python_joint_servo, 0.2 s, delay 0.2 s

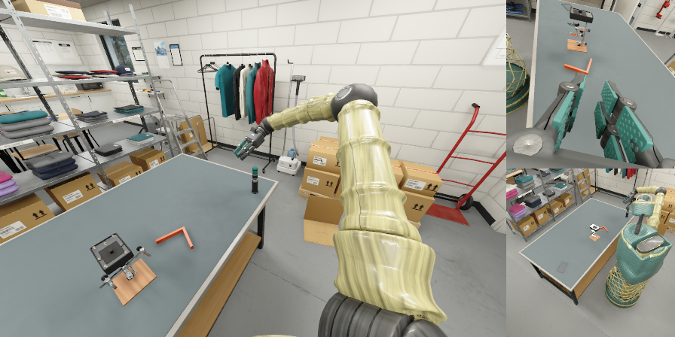R joints 132 45 13 70 15 -85 64, 802 -453 320, -5 86 -50, 100 6 0, 24. Torso joints 604. Base. Head -35 32. Camera 124 -53 715, 69 -49 -52, -58 -81 0
arm.servo_j([2.304, 0.786, 0.231, 1.228, 0.261, -1.480, 1.119])
arm.gripper.move(0.024)
torso.move(0.604)
base.move(0.000, 0.000, 0.000)
head.move(-0.619, 0.552)

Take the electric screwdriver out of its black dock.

arm.servo_j([2.304, 0.785, 0.231, 1.227, 0.262, -1.480, 1.119])
arm.gripper.move(0.030)
base.move(0.000, 0.000, -0.001)
